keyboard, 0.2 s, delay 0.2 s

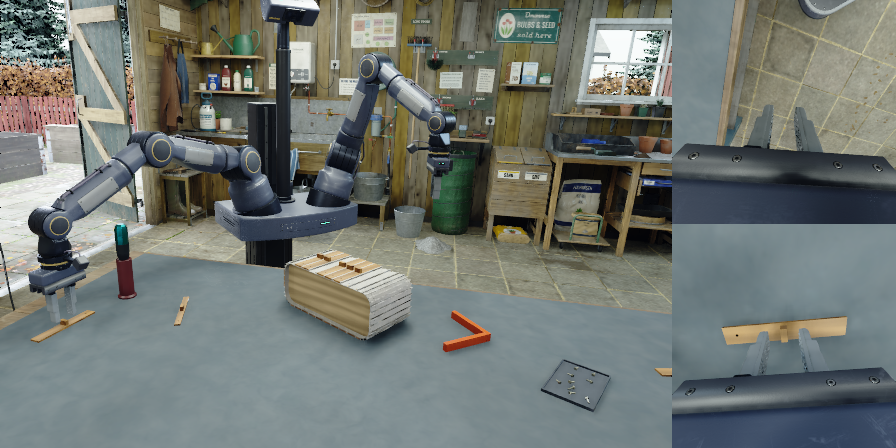R -633 533 1019, 0 100 0, -34 0 -94, 34. L 325 313 1469, 0 100 0, 0 0 100, 24. Base. Camera 567, 1 28 96, 100 -3 0

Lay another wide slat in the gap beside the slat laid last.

R> f5
